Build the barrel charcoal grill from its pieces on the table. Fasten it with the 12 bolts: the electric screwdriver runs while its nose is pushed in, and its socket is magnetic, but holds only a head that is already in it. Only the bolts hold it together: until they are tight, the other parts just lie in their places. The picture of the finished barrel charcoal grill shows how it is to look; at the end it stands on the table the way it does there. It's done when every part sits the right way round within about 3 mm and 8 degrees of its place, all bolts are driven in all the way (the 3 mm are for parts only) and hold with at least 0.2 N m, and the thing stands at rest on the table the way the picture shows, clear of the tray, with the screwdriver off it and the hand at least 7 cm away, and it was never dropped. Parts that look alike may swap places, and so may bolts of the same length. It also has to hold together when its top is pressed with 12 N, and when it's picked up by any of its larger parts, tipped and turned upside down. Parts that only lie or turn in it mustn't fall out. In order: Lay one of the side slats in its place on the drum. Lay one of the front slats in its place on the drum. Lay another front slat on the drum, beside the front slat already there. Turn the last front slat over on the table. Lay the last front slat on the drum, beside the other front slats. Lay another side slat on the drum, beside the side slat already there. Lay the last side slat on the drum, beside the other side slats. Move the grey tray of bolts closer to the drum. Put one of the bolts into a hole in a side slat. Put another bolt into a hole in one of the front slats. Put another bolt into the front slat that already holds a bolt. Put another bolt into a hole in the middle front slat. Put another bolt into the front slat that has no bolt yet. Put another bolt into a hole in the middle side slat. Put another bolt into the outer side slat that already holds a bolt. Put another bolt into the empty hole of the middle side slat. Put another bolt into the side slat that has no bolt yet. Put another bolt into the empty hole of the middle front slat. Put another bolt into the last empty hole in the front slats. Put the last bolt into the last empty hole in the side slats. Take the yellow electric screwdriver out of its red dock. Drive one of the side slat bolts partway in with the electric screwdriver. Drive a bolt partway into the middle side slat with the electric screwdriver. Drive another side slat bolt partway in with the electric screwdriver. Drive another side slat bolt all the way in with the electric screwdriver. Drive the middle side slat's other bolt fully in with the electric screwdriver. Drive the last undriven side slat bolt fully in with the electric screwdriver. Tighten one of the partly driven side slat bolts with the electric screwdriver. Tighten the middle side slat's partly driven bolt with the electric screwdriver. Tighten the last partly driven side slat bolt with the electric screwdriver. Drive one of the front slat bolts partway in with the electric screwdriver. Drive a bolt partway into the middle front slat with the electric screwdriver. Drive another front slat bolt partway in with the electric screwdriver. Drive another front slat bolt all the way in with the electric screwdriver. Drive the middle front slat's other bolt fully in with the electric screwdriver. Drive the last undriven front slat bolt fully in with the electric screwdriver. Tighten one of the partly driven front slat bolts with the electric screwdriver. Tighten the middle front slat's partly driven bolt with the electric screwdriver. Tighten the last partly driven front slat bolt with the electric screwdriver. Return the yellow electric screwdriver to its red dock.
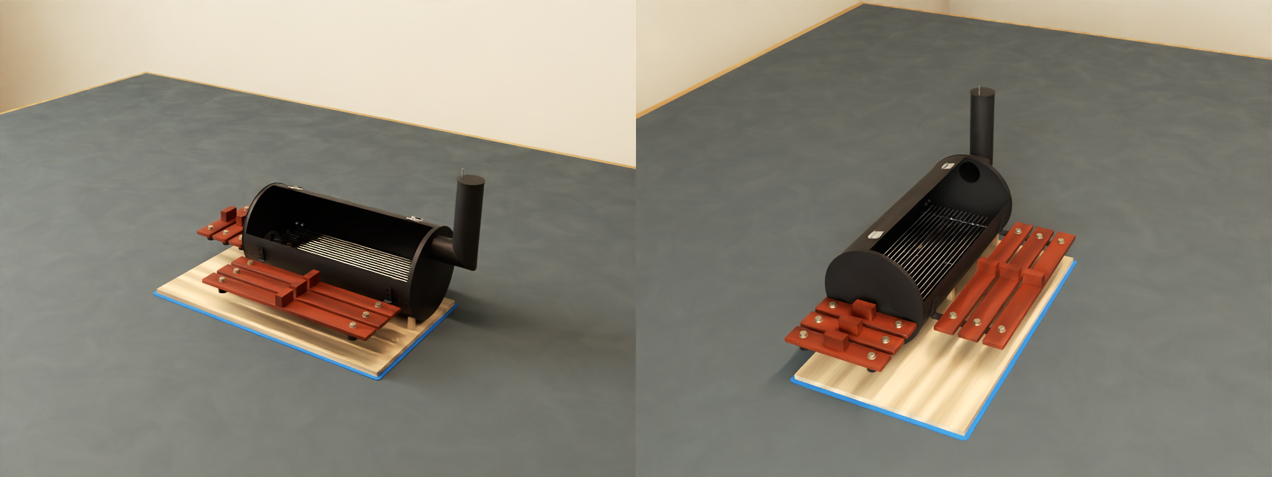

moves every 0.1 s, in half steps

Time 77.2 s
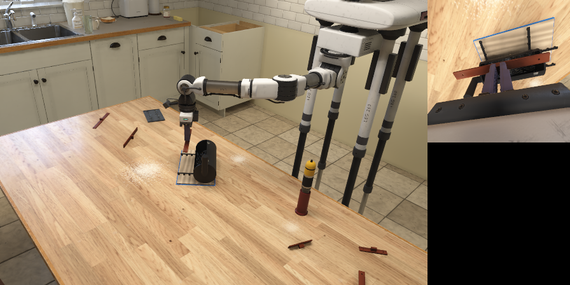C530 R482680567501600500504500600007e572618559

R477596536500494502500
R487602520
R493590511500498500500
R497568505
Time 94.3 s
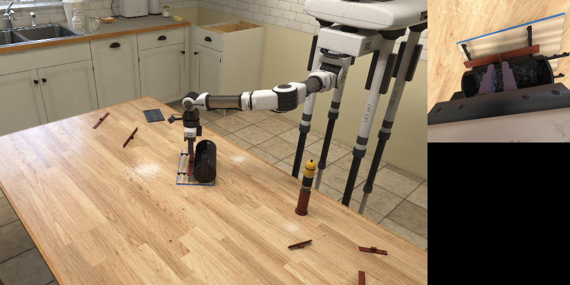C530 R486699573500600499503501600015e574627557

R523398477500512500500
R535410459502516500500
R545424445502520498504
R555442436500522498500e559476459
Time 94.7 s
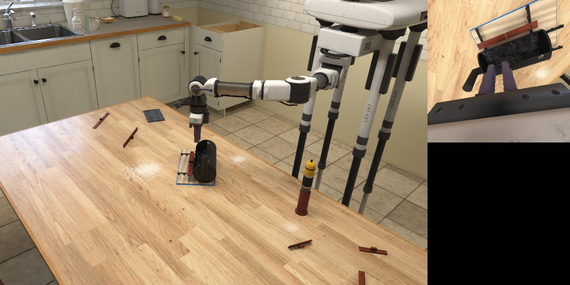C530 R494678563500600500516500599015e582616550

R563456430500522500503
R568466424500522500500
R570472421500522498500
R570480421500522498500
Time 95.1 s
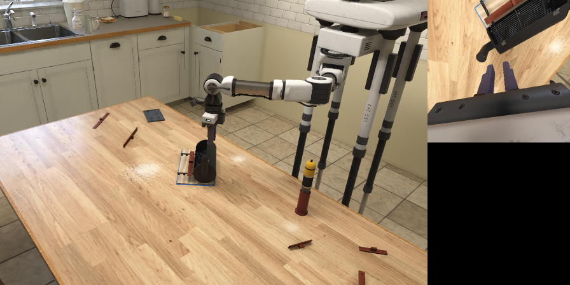C530 R509671547500600499532501595018e597613541

R569486419500522500504
R569488419500522500500
R569490419500522498506
R571494419500520498500
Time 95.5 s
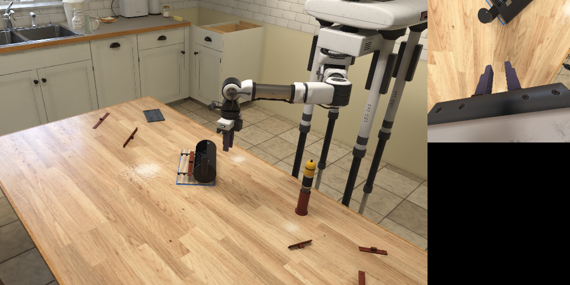C530 R522669532500600499546501589024e613612536

R571496419502520500500
R571498419502520500500
R571500419500520500504
R571504419498520500500
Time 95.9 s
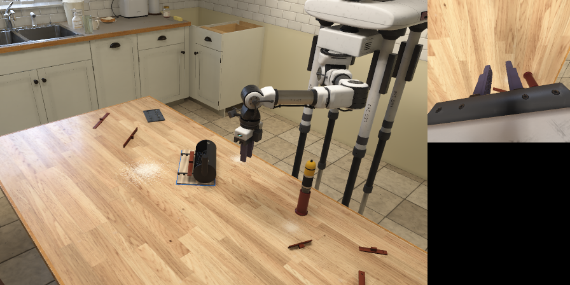C530 R540668513499600500560500580028e626612533

R571504419500520500500
R569506419500520498500
R570508421500522498503
R570510421500522500500
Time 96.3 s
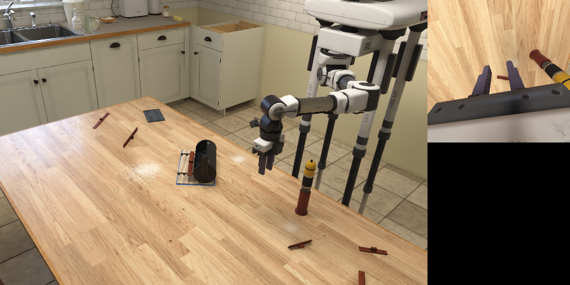C530 R555670496500600500572500570031e636613532

R570514421500520500500
R570518421498522500500
R568522424498522500500
R568530422500522500500
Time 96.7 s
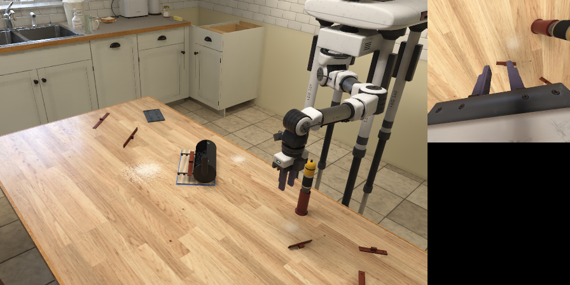C530 R570674479499600500582500557031e643616532

R566540424500522498500
R561552429500524498500
R554564438498522500500
R541580450498518500500
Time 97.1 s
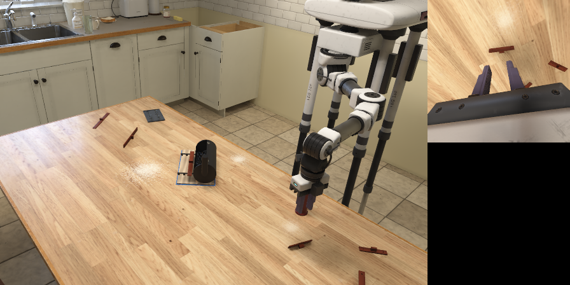C530 R582686465500600500590500543031e643622532

R531592463498516500500
R517600479500512500500
R510596488500506500500
R503574495498504500500
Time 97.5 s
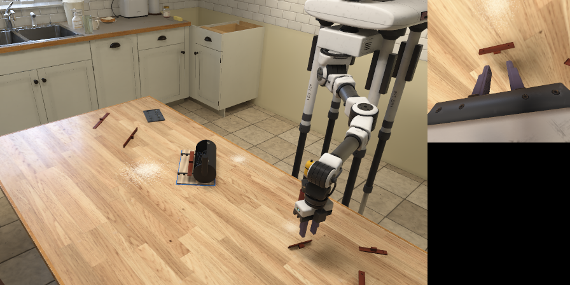C530 R586704461500600501593500537031e640633532

R500548498
R500522500
R500508500
hold
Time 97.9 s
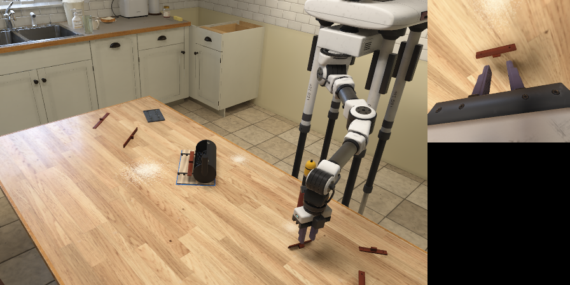C530 R586711461500600500593501536031e639636533

hold
hold
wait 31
R498514500
R496532501
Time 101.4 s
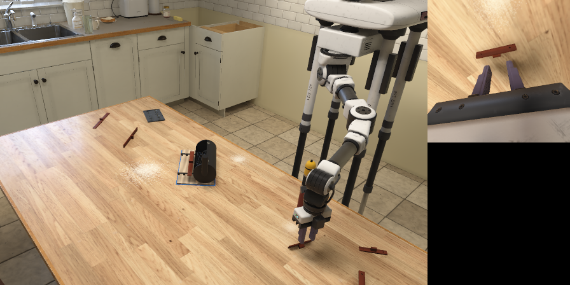C530 R586712461499600500593501536031e639637533

R496540501
R498536498
R496522503500502500500
R497510508
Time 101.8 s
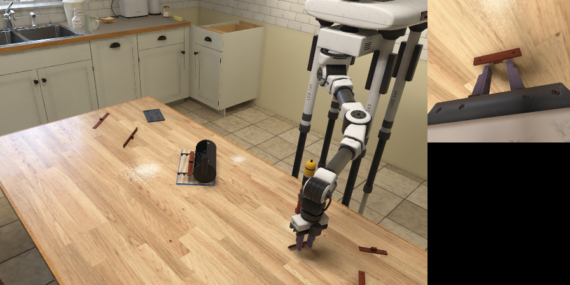C530 R585719461500600500593500536031e636640533

R497502510
R497500510
R495500511
R495500511
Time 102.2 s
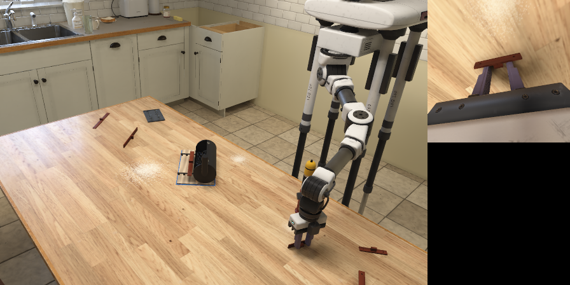C530 R584719463500600500594500535031e638640533

R495500511
R495500511
R496500513
R498500512
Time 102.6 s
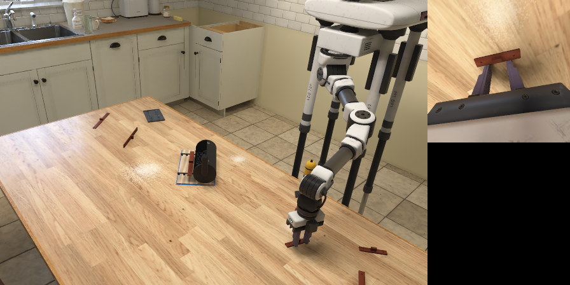C530 R583719466500600500594500535031e640640533

R497500510
R495500511
R495500511
R497500510
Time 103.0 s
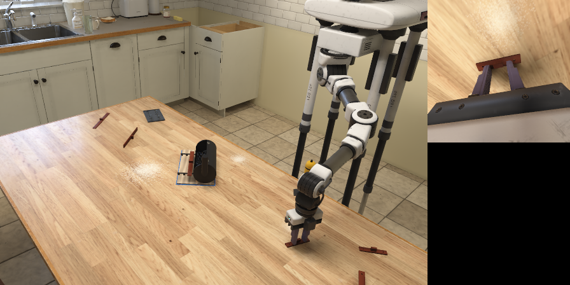C530 R583719468500600500594500535031e642640533

R497500508
R497500507
hold
hold
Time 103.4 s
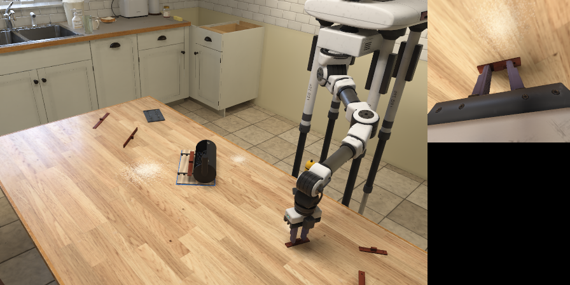C530 R582719469500600500594500535031e643640533

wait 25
R500504500
R498508500
R498508500
R500506500
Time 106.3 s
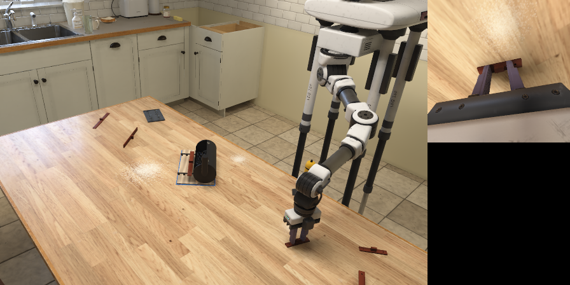C530 R582720469500600500594500535031e642640534

hold
hold
R500498500500500498492
hold
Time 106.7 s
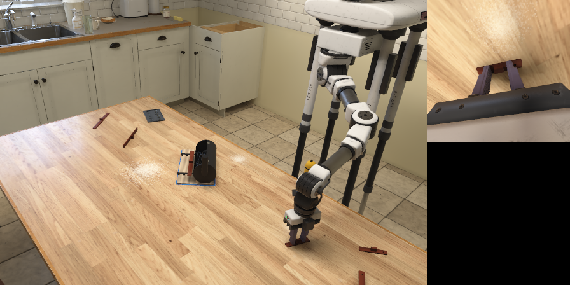C530 R582721470500600500594500535031e642640534

R500500500
R500500500500500500492
R500500500
R500500500500500500493
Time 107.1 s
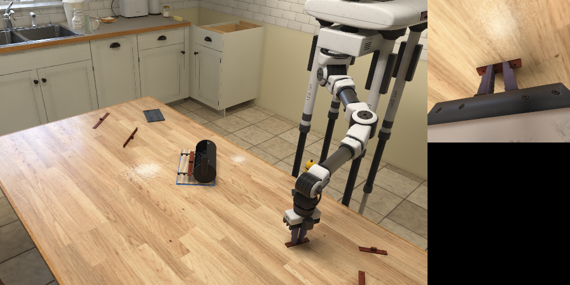C530 R582721470500600500594500535018e642640534

hold
R500500500500500500493
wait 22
R500498500
R500488500
R500470500
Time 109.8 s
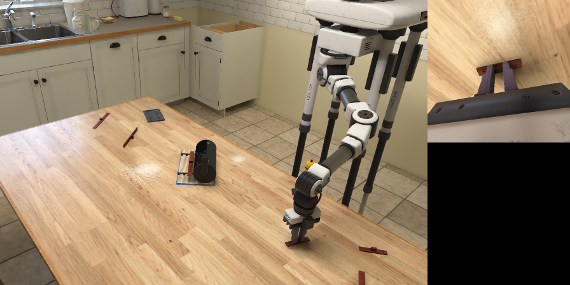C530 R582719469500600500594500535017e642640533

R500440502
R497414507e520464495
R490400516502502500500
R482402529502504500500
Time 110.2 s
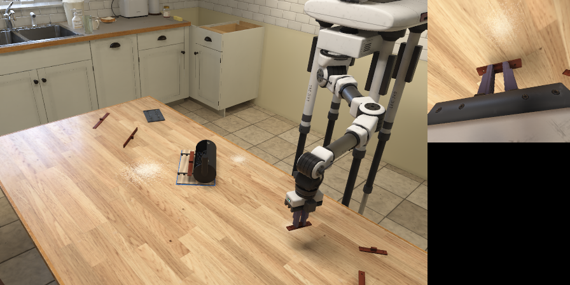C530 R580701472500600500594500534017e646633533

R472412546500506500500
R465430564500506500500
R456446577502506500500
R451458584502508500500
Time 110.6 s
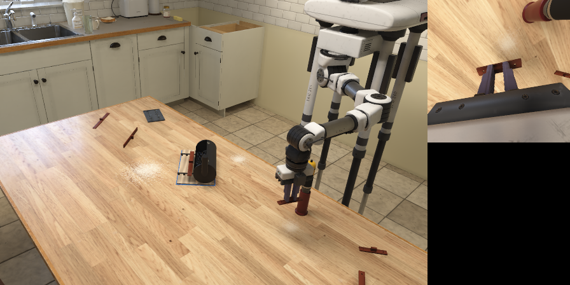C530 R572687486501600500595500530017e649624533

R450468588502508500500
R446474590502506502500
R444480591500506502500
R444486593500506500500
